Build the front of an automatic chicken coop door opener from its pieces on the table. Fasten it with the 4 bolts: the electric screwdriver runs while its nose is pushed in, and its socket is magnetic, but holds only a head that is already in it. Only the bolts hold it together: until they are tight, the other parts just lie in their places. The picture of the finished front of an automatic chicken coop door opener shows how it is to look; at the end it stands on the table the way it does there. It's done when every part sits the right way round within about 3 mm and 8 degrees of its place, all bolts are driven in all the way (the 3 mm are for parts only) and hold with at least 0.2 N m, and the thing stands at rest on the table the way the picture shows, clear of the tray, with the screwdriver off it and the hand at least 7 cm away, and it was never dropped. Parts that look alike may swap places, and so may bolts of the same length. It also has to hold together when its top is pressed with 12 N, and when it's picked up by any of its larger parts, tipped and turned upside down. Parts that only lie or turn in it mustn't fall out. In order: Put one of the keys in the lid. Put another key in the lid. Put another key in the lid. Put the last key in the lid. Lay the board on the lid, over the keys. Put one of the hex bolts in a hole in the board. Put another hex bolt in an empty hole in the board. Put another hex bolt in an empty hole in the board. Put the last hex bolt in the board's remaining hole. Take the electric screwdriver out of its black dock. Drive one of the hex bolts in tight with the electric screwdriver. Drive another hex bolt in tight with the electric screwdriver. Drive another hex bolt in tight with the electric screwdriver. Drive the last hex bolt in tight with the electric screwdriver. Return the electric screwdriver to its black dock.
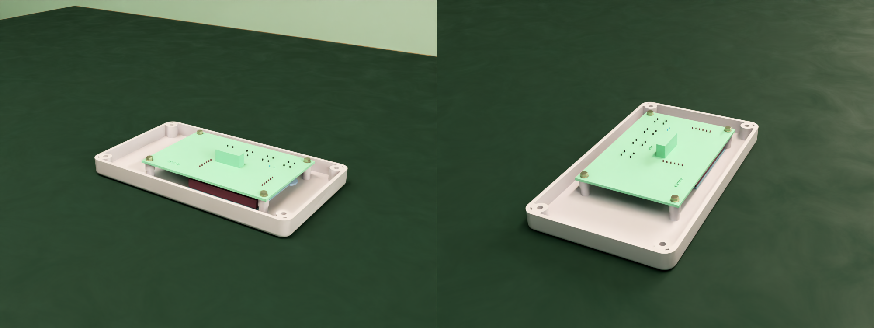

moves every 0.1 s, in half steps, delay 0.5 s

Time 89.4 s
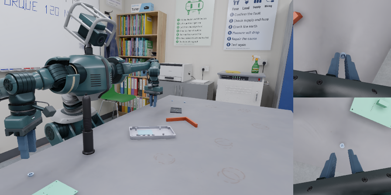C513 R413579385500600500505500400030e349542421 L512582548501600500415501552015e516519623

L479496391498532500500
L479494391500532500500
L481498393500532500500
L483498396498532500500
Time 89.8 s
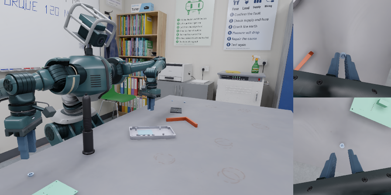C513 R413579385500600500505500400030e349543421 L507582524501600500431501573015e527515593

L481500395498532500500
L480500397498532500500
L480502399498530500500
L483506410498528500500
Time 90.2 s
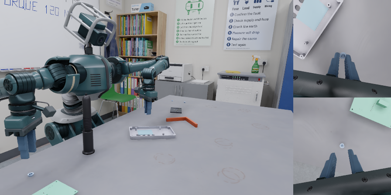C513 R413579385500600500505500400030e349542421 L503581504500600500448500585015e527514574

L487512428498524498500
L493520451498518498500
L499532474
L501538490
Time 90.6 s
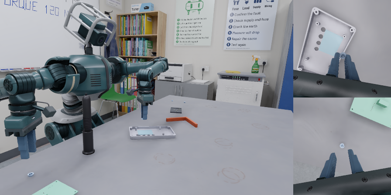C513 R413579385500600500505500400030e349542421 L498581482500600500469500595015e523517552

L500536500
L500524502
hold
L500504500
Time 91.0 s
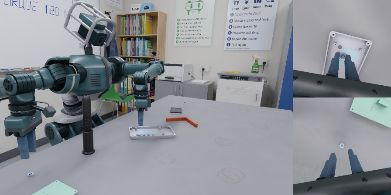C513 R413579385500600500505500400030e349542421 L494583466500600500487500599015e516520538

hold
L500500500
hold
hold
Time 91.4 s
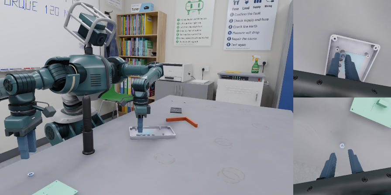C513 R413579385500600500505500400030e349542421 L494590465500600499488501599015e515524537

hold
hold
hold
hold
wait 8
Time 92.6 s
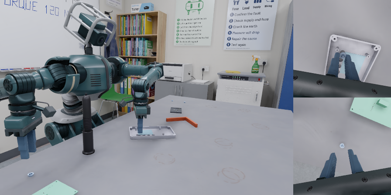C513 R413579385500600500505500400030e349542421 L494591465500600499487501599015e515524537

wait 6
L500502500
L502506498
L502510498
L502510500
L502510502
L502508502
L500506500
L500506500
hold
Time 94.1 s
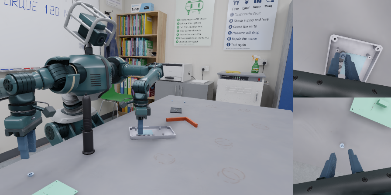C513 R413579385500600500505500400030e349542421 L495592465500600499487501599015e515525536

L502504500
hold
hold
L500502500
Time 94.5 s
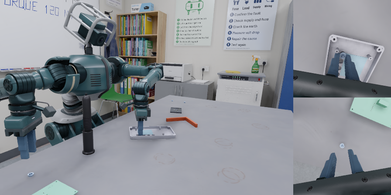C513 R413579385500600500505500400030e349542421 L495594465500600499487501599015e515526536

hold
L500502502
L498502502
L498502500
hold
L500502498
L500502500
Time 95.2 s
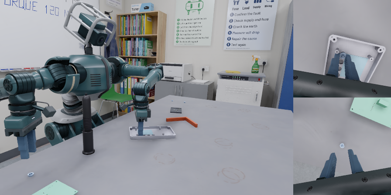C513 R413579385500600500505500400030e349542421 L495594465500600499487501599015e515526536

hold
L502502500
L502504500
hold
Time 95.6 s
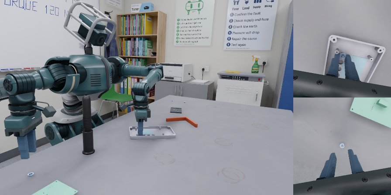C513 R413579385500600500505500400030e349542421 L495595465500600499487501599015e515526536

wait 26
L502502502500500500515
L502500502500500500505
hold
L500500500
hold
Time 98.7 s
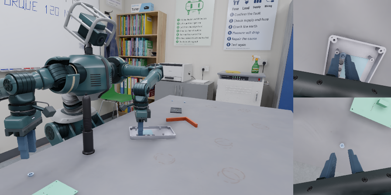C513 R413579385500600500505500400030e349542421 L495595465500600499487501599015e515526536

hold
hold
hold
hold
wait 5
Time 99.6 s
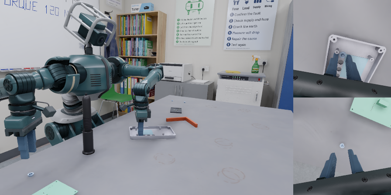C513 R413579385500600500505500400030e349542421 L495595465500600499487501599020e515526537

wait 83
L500498500
L500482500
L500462500e500474502
L503446506
L506442517500496500511
L514456542500476500500
L521474567500454500500
L527490585500442500500
L531496594500438502500
